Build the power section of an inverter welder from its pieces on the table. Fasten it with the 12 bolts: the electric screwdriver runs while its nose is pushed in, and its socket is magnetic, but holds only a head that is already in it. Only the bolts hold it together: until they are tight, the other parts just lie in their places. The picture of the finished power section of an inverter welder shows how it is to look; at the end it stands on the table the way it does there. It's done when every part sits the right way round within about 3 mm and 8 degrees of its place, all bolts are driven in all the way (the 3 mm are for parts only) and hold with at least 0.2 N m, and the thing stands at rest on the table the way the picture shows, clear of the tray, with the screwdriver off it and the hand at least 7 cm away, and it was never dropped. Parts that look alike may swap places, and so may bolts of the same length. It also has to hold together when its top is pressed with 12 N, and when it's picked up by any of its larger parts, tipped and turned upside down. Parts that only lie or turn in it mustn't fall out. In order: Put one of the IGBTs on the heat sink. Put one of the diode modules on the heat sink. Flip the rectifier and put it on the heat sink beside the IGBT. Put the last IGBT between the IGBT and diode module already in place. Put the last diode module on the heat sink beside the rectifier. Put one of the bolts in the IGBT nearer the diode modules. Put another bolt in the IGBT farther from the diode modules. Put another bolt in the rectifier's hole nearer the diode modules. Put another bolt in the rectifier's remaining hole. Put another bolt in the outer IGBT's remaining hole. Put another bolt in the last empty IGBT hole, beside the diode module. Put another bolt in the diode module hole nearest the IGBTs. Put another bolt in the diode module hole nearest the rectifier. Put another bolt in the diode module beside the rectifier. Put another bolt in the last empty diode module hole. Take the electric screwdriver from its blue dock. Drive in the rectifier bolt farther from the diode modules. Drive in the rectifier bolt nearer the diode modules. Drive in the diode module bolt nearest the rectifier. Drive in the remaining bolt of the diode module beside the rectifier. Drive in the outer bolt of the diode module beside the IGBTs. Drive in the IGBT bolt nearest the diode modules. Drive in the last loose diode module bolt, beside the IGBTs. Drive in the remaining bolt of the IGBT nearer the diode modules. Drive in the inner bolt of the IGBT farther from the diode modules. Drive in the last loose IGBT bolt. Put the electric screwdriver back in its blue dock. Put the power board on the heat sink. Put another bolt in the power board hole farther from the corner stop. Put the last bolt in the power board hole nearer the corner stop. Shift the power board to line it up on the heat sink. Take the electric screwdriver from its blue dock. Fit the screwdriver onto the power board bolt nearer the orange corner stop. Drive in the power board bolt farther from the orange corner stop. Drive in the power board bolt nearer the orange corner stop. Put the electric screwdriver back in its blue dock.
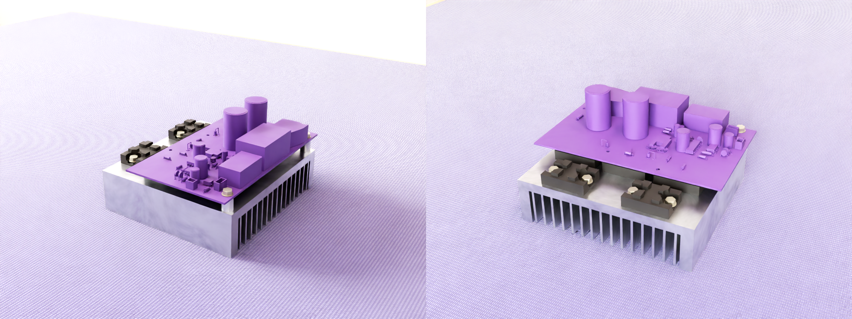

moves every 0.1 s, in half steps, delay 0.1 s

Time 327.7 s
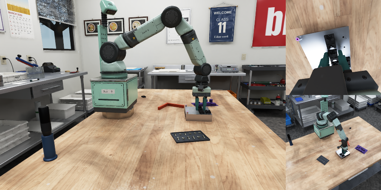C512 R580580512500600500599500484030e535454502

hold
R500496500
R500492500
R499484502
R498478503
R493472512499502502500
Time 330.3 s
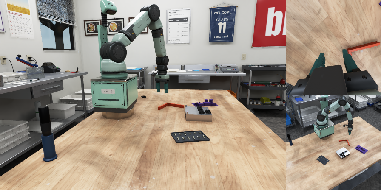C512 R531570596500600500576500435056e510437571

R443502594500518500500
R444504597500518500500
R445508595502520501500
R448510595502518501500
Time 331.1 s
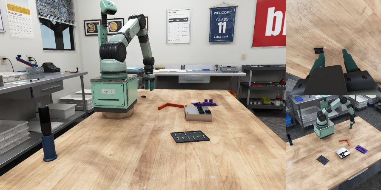C512 R508573635500600500557500418056e489446595

R469522554500510500500
R482522531
R489518515
R500510504503500499500
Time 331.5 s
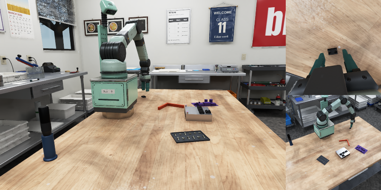C512 R501577646499600499550499414056e483453601

hold
R501500498
hold
hold
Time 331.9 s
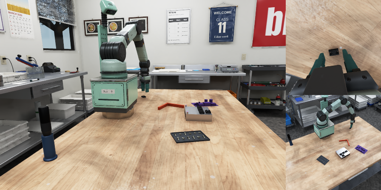C512 R501578647500600500550500414056e483454602

hold
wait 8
R498504499
R494510499500502500500
R489520496
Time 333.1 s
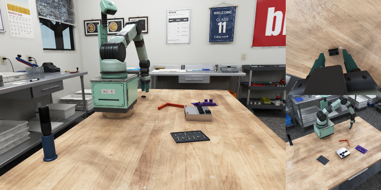C512 R501579647500600500550500414056e483454602

R485530494500502500500
R485534494500502500500
R490534494
R493530496500502500500
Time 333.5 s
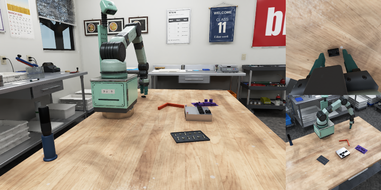C512 R498585646500600500549500413056e482457604

R497524498
R498518499
R500512500
R500508500
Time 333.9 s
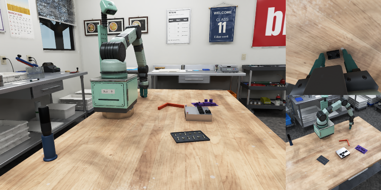C512 R498589645500600500548500412056e482461605

hold
hold
R500500500500500500460
R500500500500500500460
R500500500500500500460
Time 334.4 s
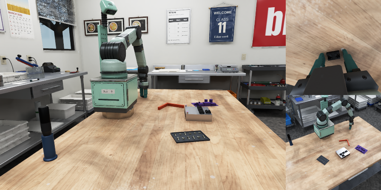C512 R498590645500600500548500412055e482462606

R500500500500500500460
R500500500500500500490
R500500500500500500490
R500500500500500500490
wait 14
R500496500
R500492500
R500484500
